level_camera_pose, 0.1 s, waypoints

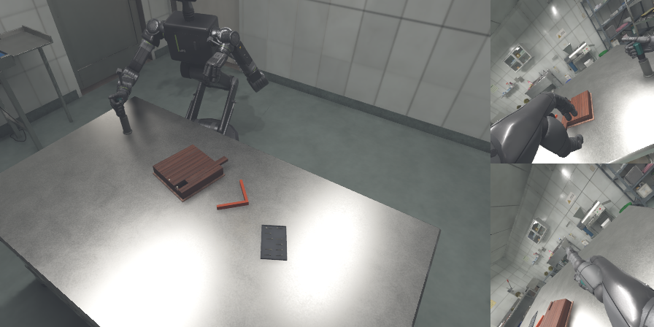R -562 871 1341, 72 -1 -69, -69 1 -72, 0, tips 65 95 80, 23 51 76, 5 48 75, -12 47 75, -30 50 76. L -161 786 1431, -16 95 -27, 48 31 82, 35, tips 15 -22 124, 24 -72 126, 6 -72 125, -10 -40 66, -21 -39 60. Base. Camera 1059, 0 68 73, 100 -1 0
R359718585572499431431501428000t500500500i500500500m500500500r500500500l500500500 L460697608484595473548531582035t500500500i500500500m500500500r500500500l500500500 B500500500

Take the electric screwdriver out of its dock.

R359706585572499431431500428000i500500499m500501498r500500499l500499499 L460696608484595473548531582035i499500500
